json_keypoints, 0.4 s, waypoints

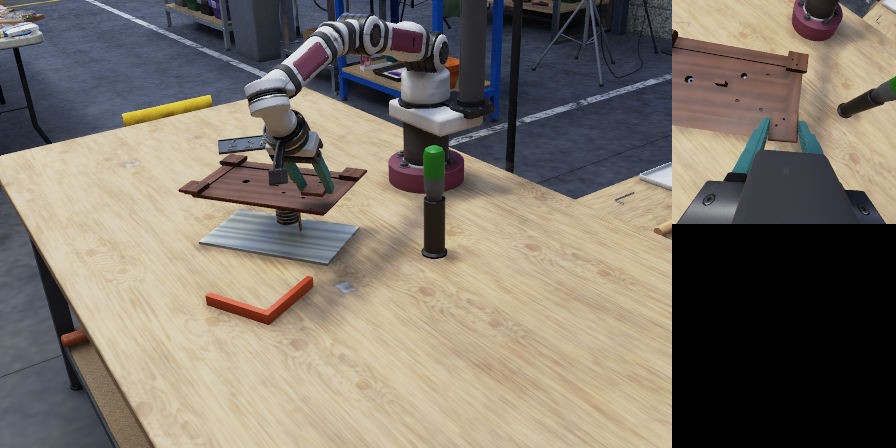R 390 181 156, -46 -33 -82, -61 79 3, 41. Camera 957 1205 667, -45 -77 -45, -84 53 -6
{"arm": {"points": [445.2, 220.0, 254.8, 408.2, 156.9, 154.9, 371.1, 205.0, 156.7]}}

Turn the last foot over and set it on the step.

{"arm": {"points": [444.3, 232.2, 239.6, 401.6, 173.0, 141.0, 373.4, 215.2, 140.9]}}
